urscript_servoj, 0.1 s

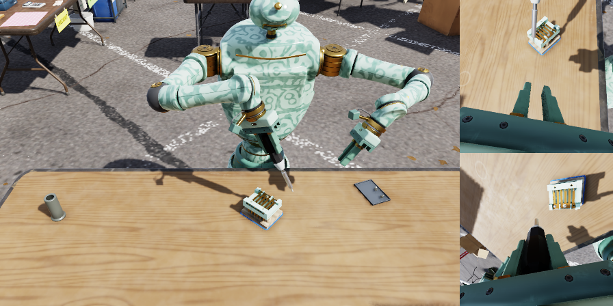R joints 102 29 -72 101 -118 96 80, 525 -28 1036, 17 43 -89, -55 -71 -45, 33. L joints 96 65 -80 112 125 -73 144, 512 205 976, 20 -57 -80, -95 8 -30, 20. Torso joints 248. Base. Camera 1357 -171 1695, -78 1 -63, 2 100 0
servoj([1.7743, 0.5124, -1.2623, 1.7695, -2.0552, 1.6685, 1.3924]) # right
rq_move(178) # right
servoj([1.6743, 1.1289, -1.3895, 1.9506, 2.1894, -1.2740, 2.5120]) # left
rq_move(209) # left
set_torso([0.248])
set_base([0.000, 0.000, 0.0000])

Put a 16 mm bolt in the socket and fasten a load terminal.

servoj([1.8946, 0.4960, -1.4001, 1.6574, -2.0758, 1.8137, 1.2466]) # right
rq_move(254) # right
servoj([1.6658, 1.1373, -1.3591, 1.9402, 2.2211, -1.3711, 2.2613]) # left
rq_move(223) # left
set_base([0.000, 0.000, -0.0001])
